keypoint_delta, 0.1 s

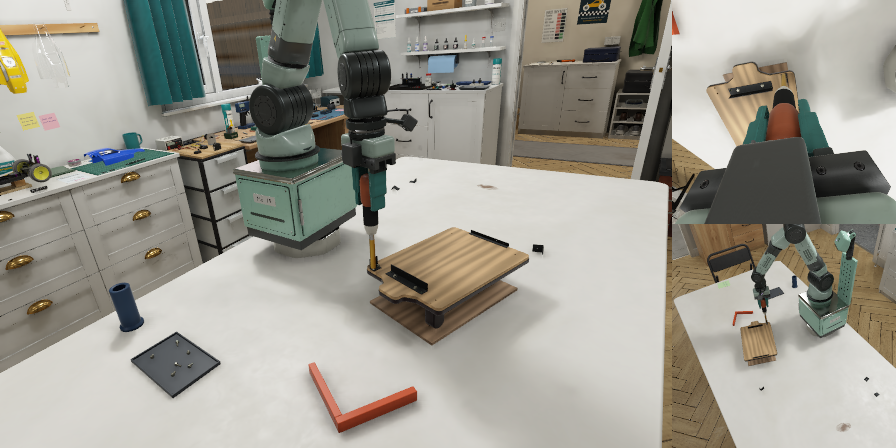R 42 279 717, 0 100 1, -58 0 81, 34. Camera 517, -3 41 91, 100 8 0

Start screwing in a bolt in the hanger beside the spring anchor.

R500500501480501525520501470
